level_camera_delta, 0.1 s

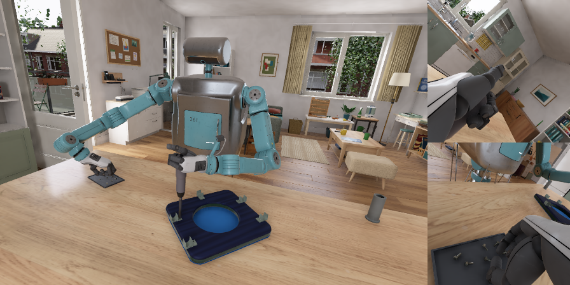R -469 478 876, 2 96 26, 100 -4 4, 0, tips 18 36 106, 19 58 108, 7 43 74. L -141 250 619, -95 -8 31, 31 6 95, 0, tips 66 -95 79, 22 -33 67, 5 -29 62. Base. Camera 497, 2 30 95, 100 -7 0

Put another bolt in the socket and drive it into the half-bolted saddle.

R500500500500500500501t500500500i500500500m500500500 L500505500501500501500t498499500i500497495m500495495 B500500500
